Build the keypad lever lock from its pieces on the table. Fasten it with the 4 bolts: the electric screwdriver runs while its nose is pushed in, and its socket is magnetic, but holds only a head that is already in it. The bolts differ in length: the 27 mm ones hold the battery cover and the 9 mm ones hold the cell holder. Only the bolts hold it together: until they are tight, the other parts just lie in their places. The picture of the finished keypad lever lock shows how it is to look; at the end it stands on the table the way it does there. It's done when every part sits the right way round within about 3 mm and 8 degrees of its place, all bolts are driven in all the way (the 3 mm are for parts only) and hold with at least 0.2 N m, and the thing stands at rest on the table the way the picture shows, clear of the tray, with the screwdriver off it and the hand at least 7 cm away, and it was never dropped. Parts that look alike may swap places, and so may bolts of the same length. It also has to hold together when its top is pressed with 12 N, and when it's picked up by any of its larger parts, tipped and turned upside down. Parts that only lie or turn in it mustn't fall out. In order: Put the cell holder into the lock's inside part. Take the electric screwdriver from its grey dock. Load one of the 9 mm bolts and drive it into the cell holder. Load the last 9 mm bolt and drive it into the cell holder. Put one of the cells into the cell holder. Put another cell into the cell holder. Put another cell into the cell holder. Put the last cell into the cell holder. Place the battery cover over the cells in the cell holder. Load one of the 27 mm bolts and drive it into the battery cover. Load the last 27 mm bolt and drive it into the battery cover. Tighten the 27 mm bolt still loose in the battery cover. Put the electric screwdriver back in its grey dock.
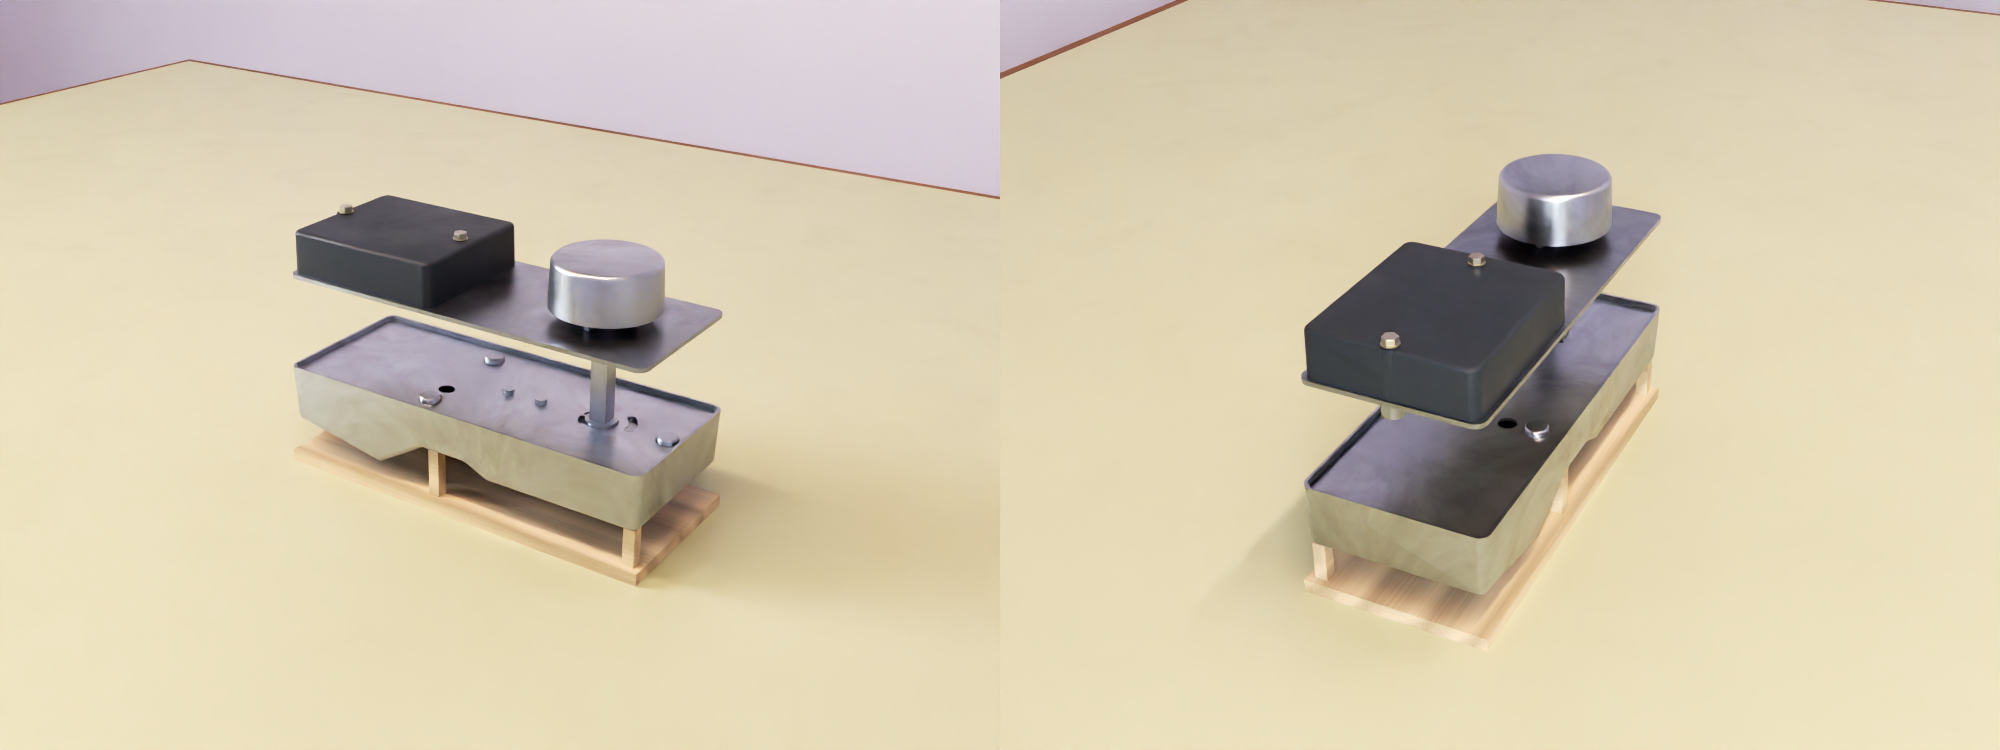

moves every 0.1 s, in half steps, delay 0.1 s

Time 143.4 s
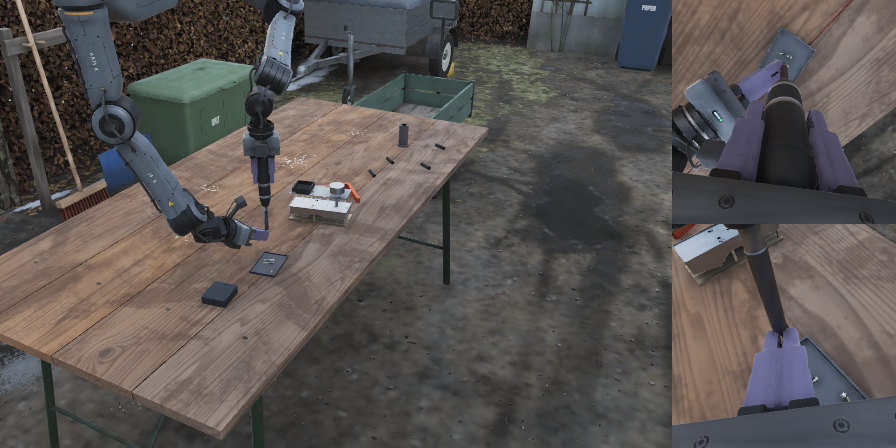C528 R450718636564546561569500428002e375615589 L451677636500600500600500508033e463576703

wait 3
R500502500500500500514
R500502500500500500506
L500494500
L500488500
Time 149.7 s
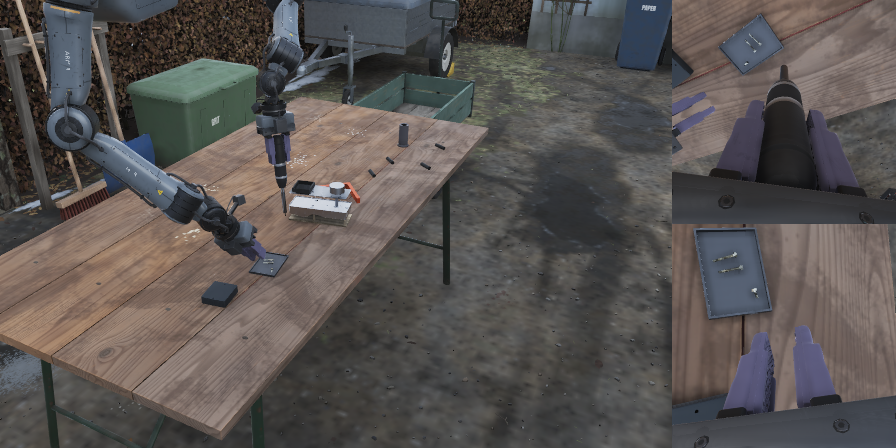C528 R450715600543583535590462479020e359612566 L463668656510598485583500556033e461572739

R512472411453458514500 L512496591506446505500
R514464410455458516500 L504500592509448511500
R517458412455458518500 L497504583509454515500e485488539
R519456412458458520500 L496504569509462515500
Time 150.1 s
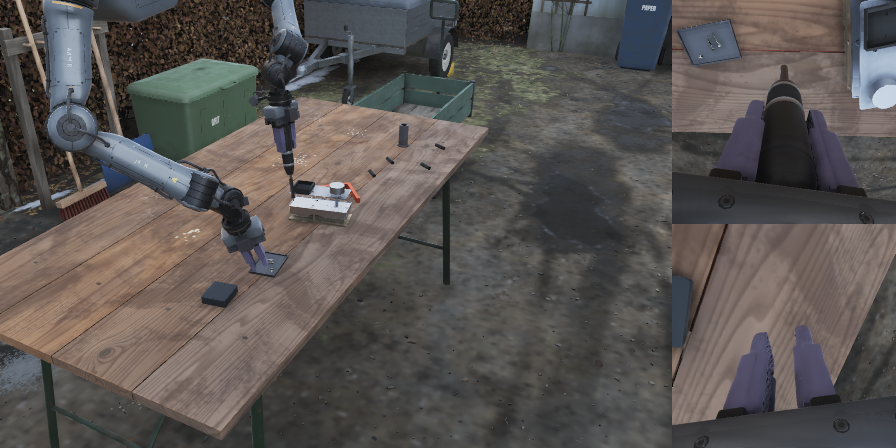C528 R453710582528595516594469516020e365609556 L464668673509599493557501582033e457571748

R519458418462462519500 L494502549507472511500
R516464430467468519500 L495500533505482508500
R510474451475476514500 L496500518502492504500
R509484469483484510500 L499498508502496502500
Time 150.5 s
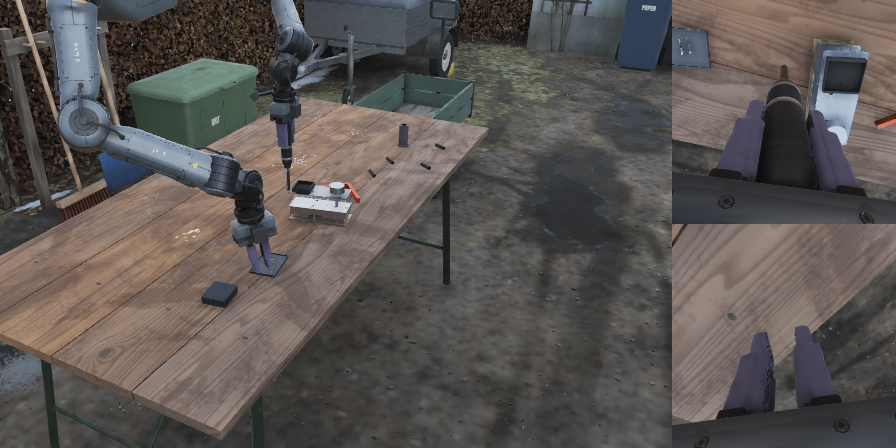C528 R456701565513599493587491549020e375605549 L463669685501600499537500593033e455569753

R505492484490492505500
hold
R500500500
R500500500
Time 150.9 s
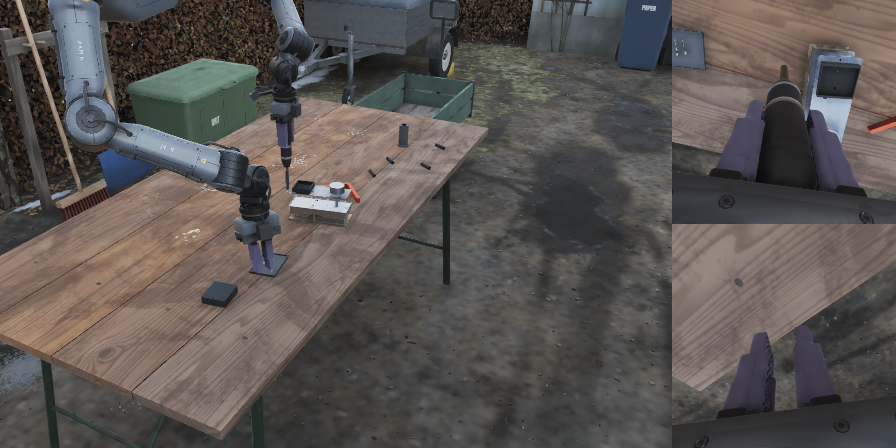C528 R457698560510598486583499556020e378603547 L463669686500600500536500593033e455569753

hold
hold
B504502506
B513506521
R506500503500500500500 B524512538
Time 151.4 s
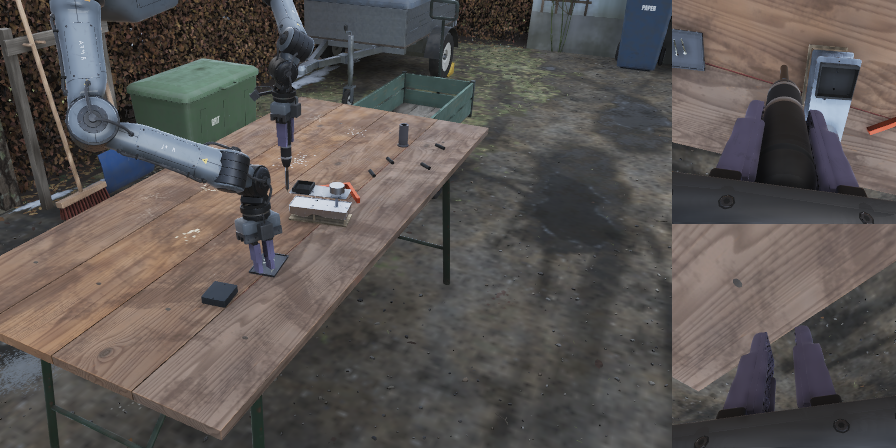C528 R459698561510598486582500557020e379603548 L463669687500600500534500594033e455569754

B532516549
B532516548
R498500500 B525512538
B512506520
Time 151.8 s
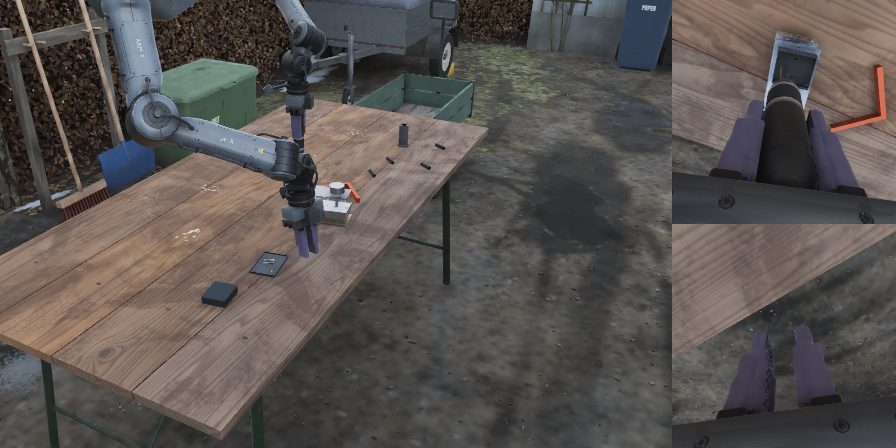C528 R486698579512598488574499567020e406604554 L472668705500600500521500598033e454569768

hold
hold
hold
hold
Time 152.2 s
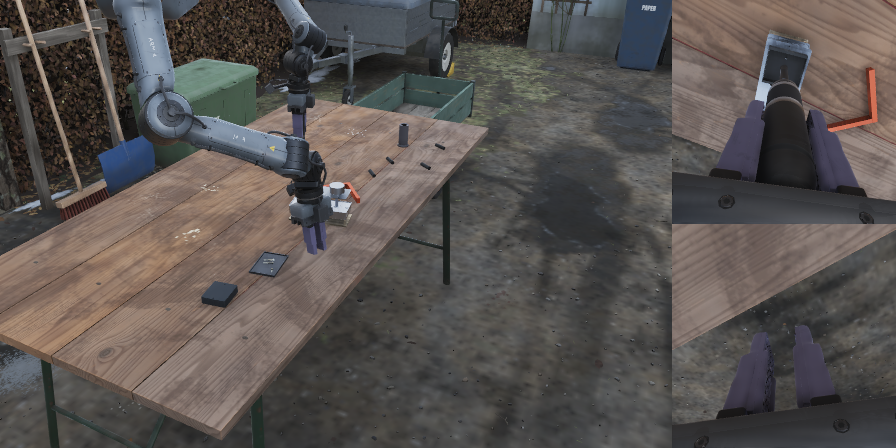C528 R488698582512598488572500569020e413604556 L472669707500600500519500598033e453569772

hold
hold
hold
hold
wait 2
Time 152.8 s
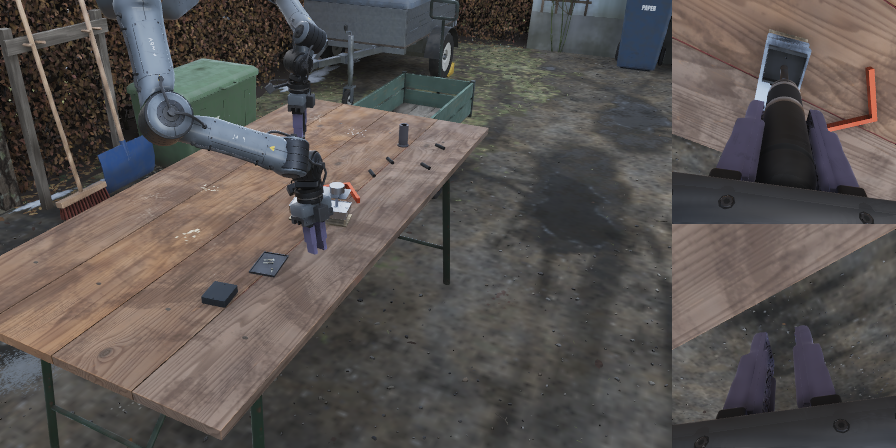C528 R489698582512598488572500569020e413604556 L472669707500600500519500598033e453569772

hold
hold
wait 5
L500500500
L498508500
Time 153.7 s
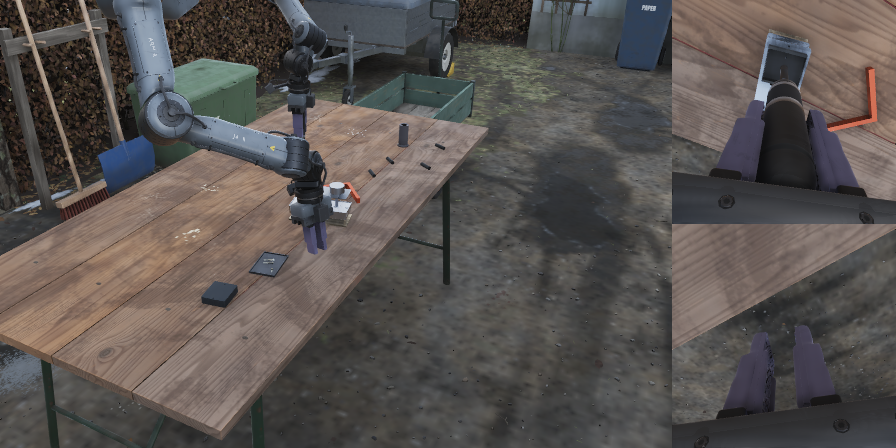C528 R489698582512598488572500569020e413604556 L472669707500600500519500598033e453569772

L494518503
L494522504
L494520504
L496516502
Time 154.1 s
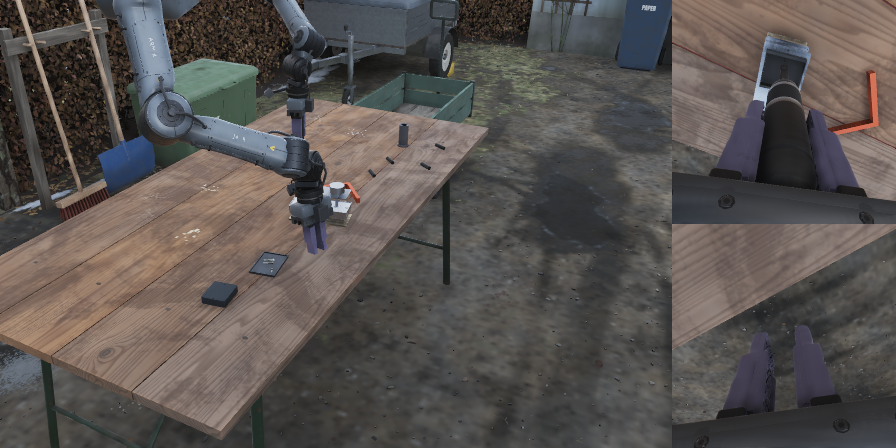C528 R489698582512598488572500569020e413604556 L471673708500600500519500598033e452571772

L498512502
L500506502
L500502500
L500502500
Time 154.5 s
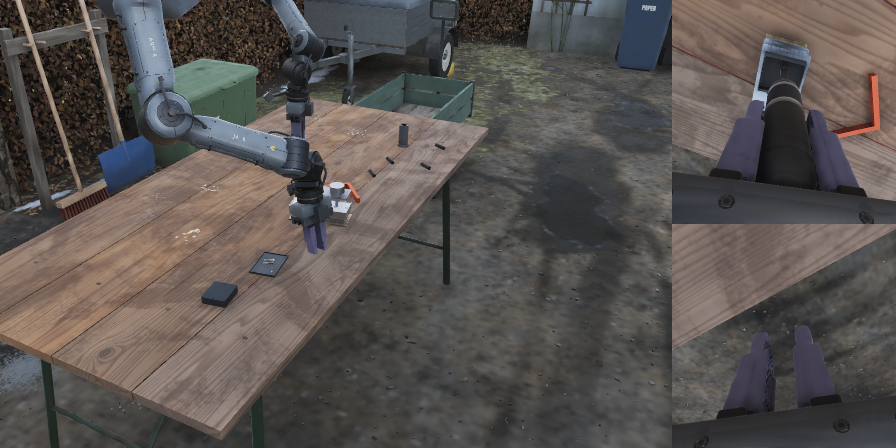C528 R489698582512598488572500569020e413604556 L471676708500600500519500598033e451572771

hold
L500502500
L500504500
L500506500
hold
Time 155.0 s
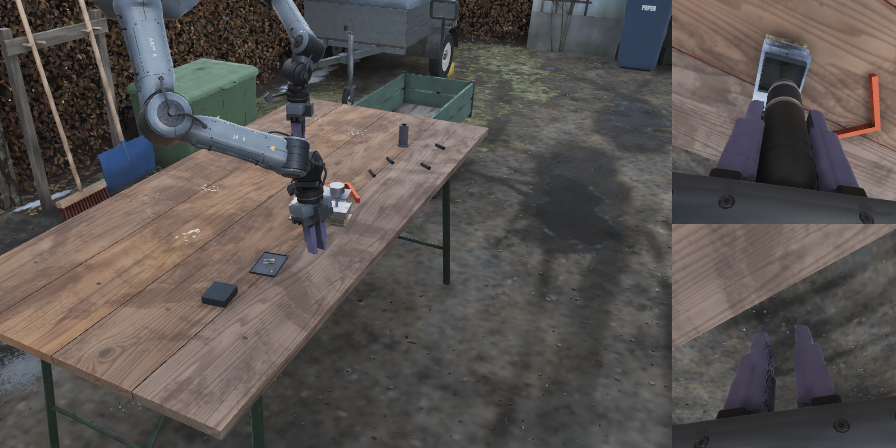C528 R489698582512598488572500569020e413604556 L471676708500600500519500598033e451572771

hold
L498504500
L498504500
hold
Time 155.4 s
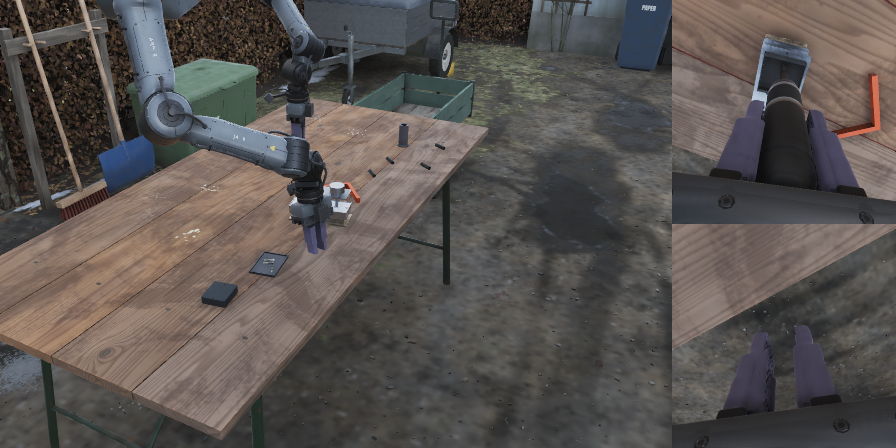C528 R489698582512598488572500569020e413604556 L471676708500600500519500598033e451573771

hold
hold
hold
hold
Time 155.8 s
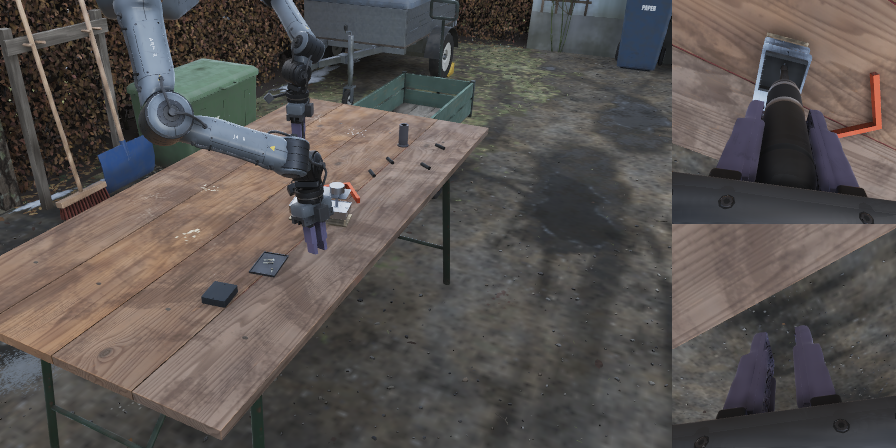C528 R489698582512598488572499569020e413604556 L471676708501600500519500598033e451572771

L496502502
L496496500
L496494500
L498496500
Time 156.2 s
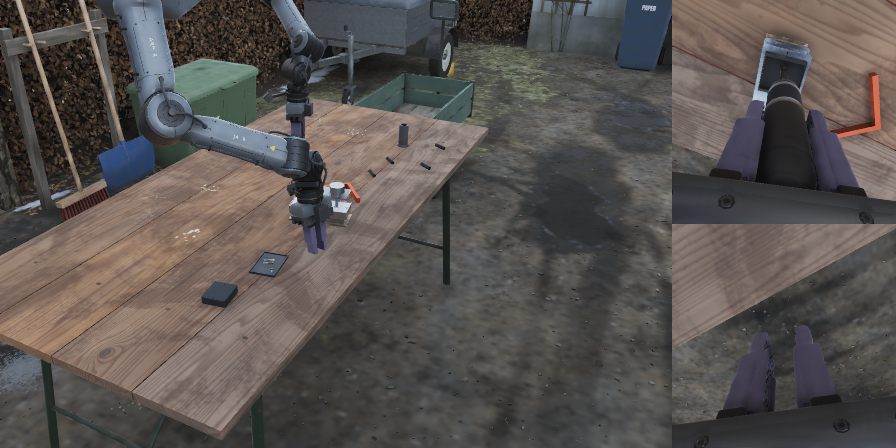C528 R489698582512598488572500569020e413604556 L471676708500600500519500598033e451572771

hold
L500498500
L500502500
hold
L500502500
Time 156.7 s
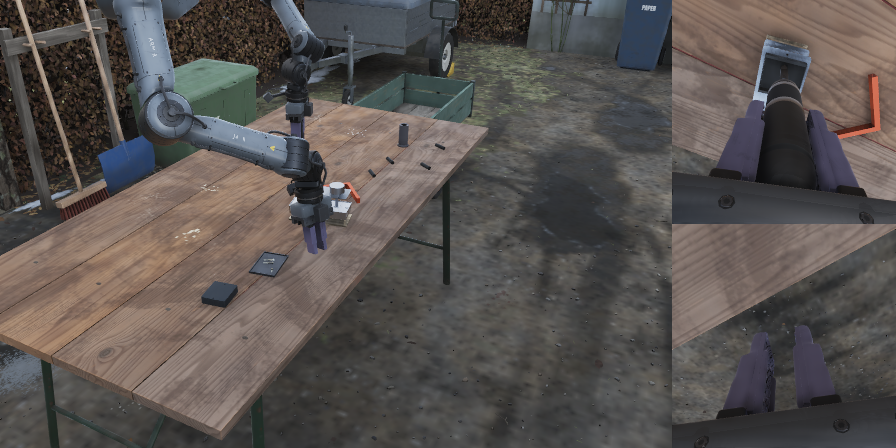C528 R489698582512598488572500569020e413604556 L471676708500600500519500598033e451572771

hold
hold
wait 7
L500500502
L500502502
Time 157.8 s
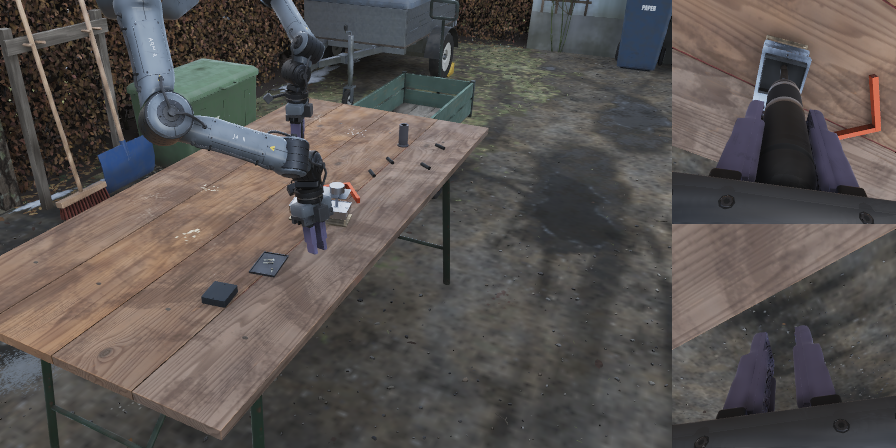C528 R489698582512598488572500569020e413604556 L471677708500600500519500598033e451573771

L500504500
L500504500
L500504502
L500508502
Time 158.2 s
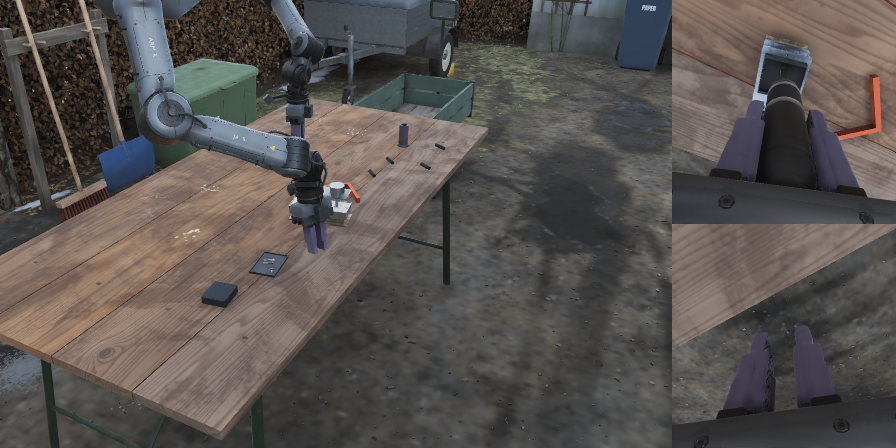C528 R489698582512598488572500569020e413604556 L471677708500600500519500598033e451573771

L498510502
L498508500
hold
hold
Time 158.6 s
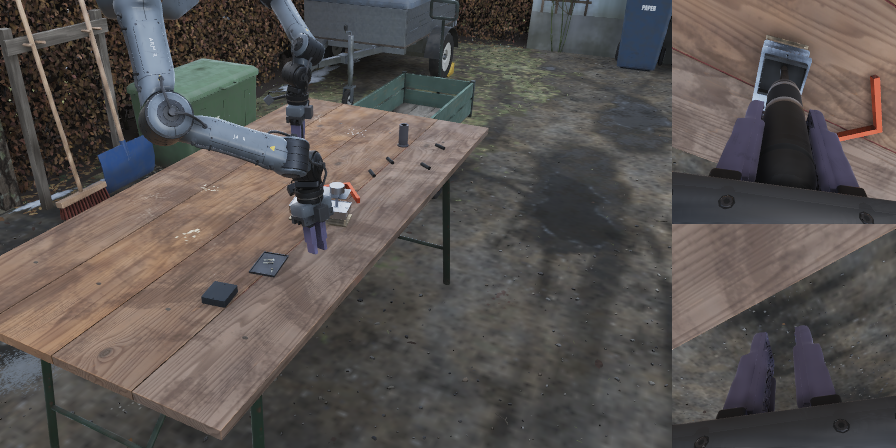C528 R489698582512598488572500569020e413604556 L471678708500600500519500598033e451573771

hold
L498508502
hold
hold
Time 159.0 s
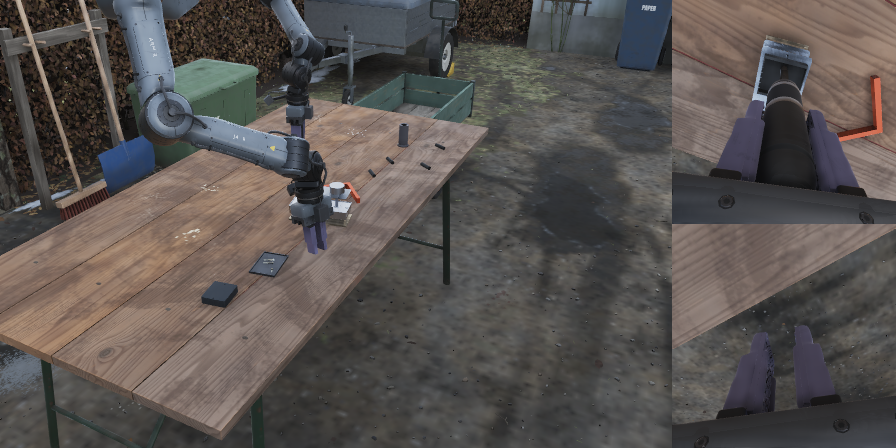C528 R489698582512598488572499569020e413604556 L471678708500600500519500598033e450573771

hold
hold
hold
hold
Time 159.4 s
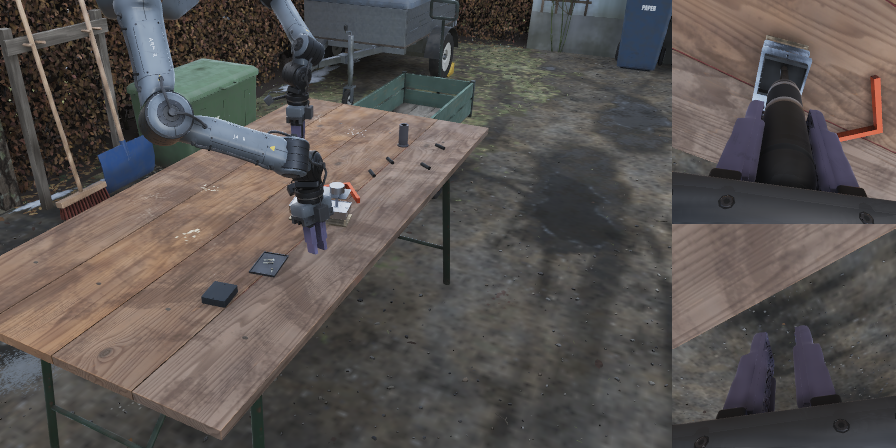C528 R489698582512598488572500569020e413604556 L471678708500600500519500598033e450573771

hold
hold
L498508500
hold
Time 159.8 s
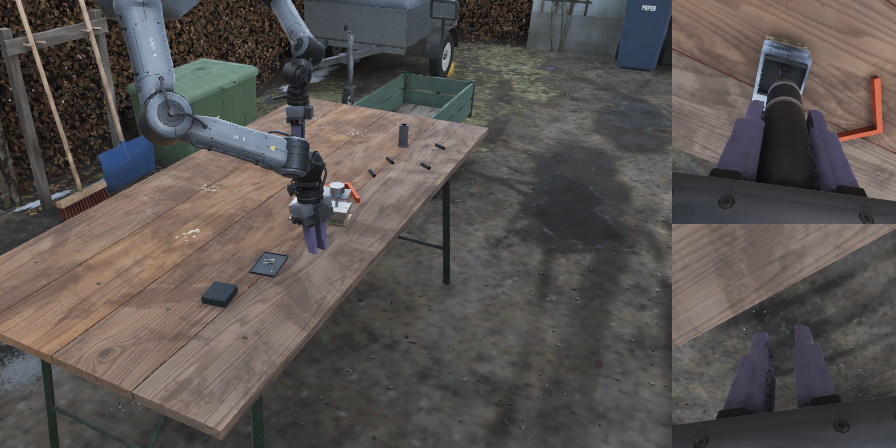C528 R489698582512598488572500569020e413604556 L471678708500600500519500598033e450573771

hold
hold
hold
hold
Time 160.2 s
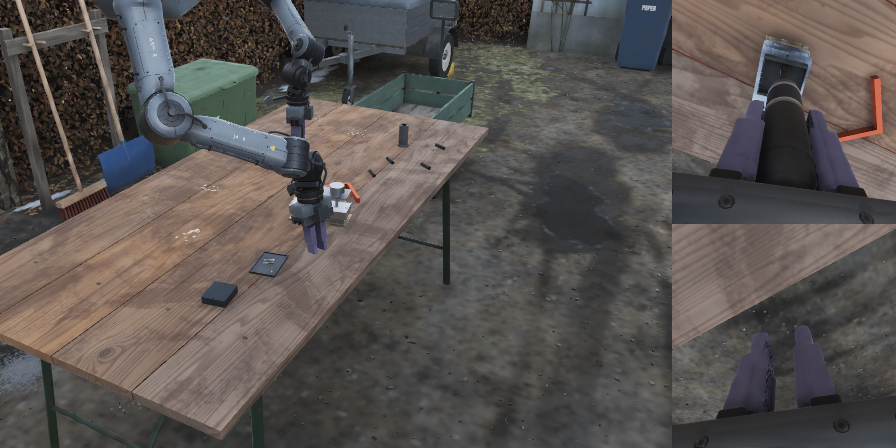C528 R489698582512598488572500569020e413604556 L471678708500600500519500598033e451574771

hold
hold
hold
hold
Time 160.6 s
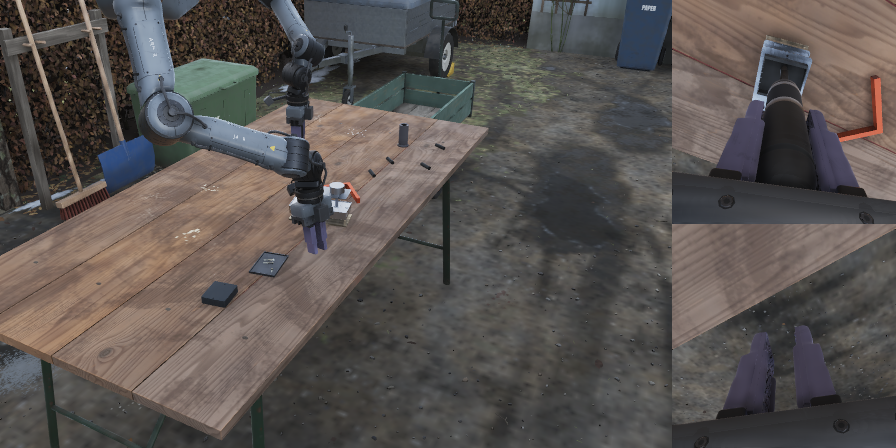C528 R489698582512598488572500569020e413604556 L471679708500600500519500598033e451574771

hold
hold
hold
L498506500
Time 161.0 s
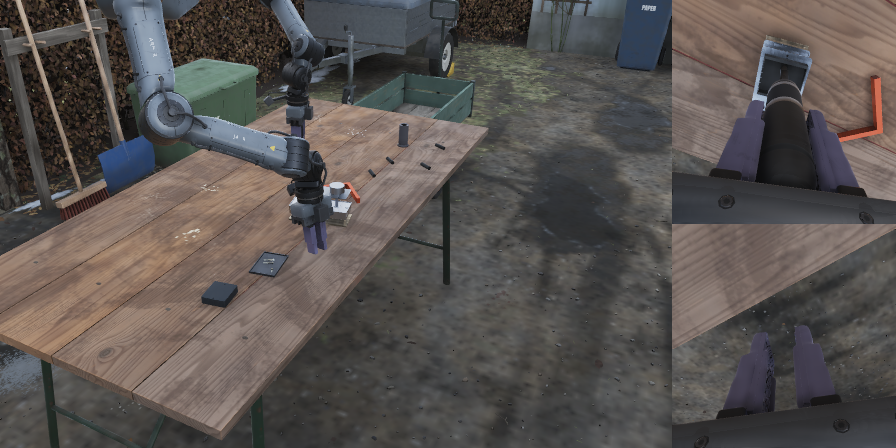C528 R489698582512598488572500569020e413604556 L471679708500600500519500598033e451574771

hold
L498508502
hold
hold
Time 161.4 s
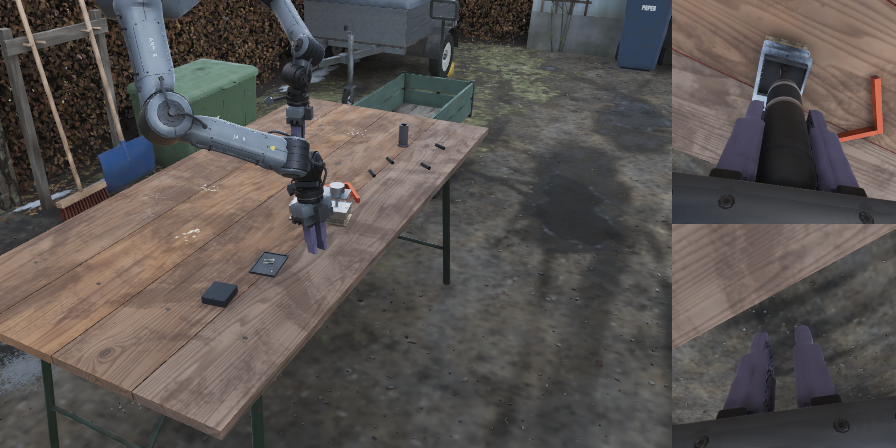C528 R489698582512598488572500569020e413604556 L471679708500600500519500598033e451574771

hold
L498506500
hold
hold
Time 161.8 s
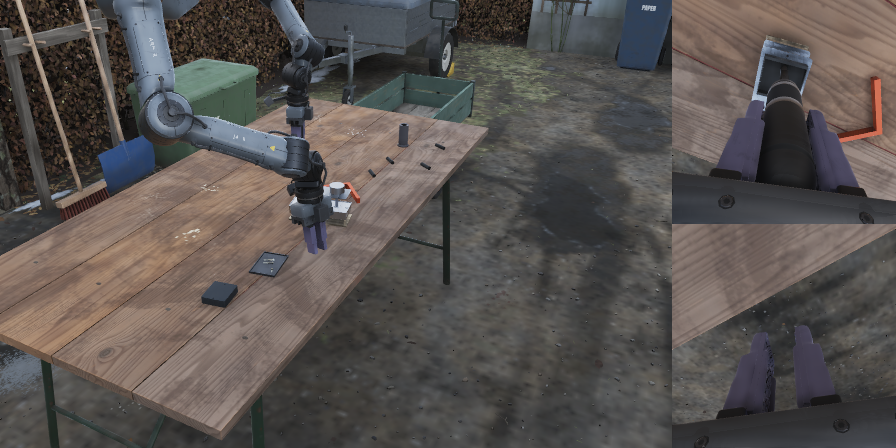C528 R489698582512598488572500569020e413604556 L471679708500600500518500598033e450574771

hold
hold
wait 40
R495504506500504500500 L498498500
R485512515500512500505 L500486500
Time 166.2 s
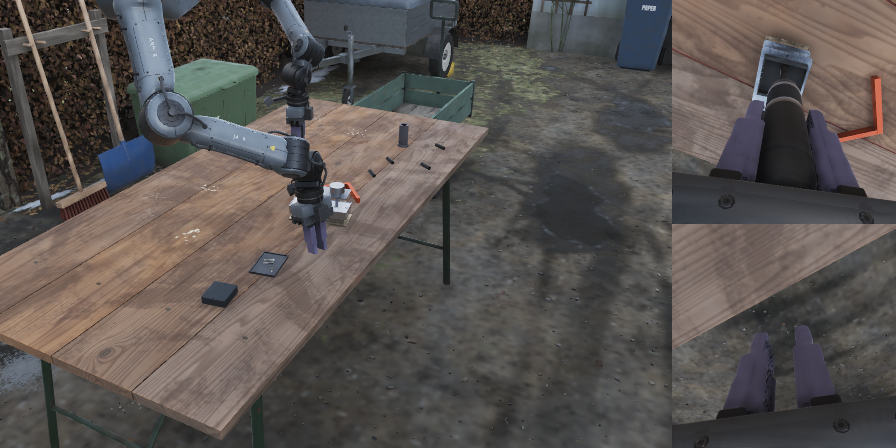C528 R489698582512598488572500569020e413604556 L471679708500600500519500598033e450574771

R474524528498520500500 L500474502500498498500
R465532541498528498503 L502462504500496496500
R462536547498534498500 L513462513499492488500
R458540548498536498500 L524472518496484480500e481478534
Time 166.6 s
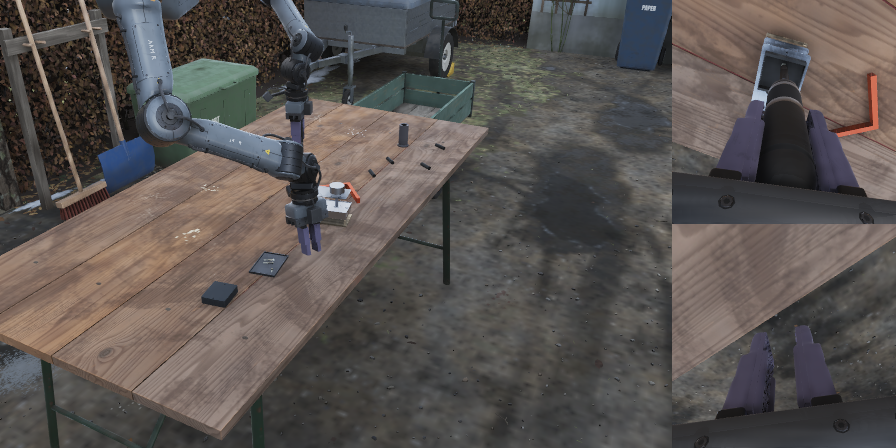C528 R482704589510598485584500555025e409607562 L471673708503600500517500599033e449571774

R458540546498536498500 L530482528496478480500
R454542546498536498500 L541486533499472484500
R456540548498536498500 L547490534499470494500
R456540546498534498503 L549494534498472504500
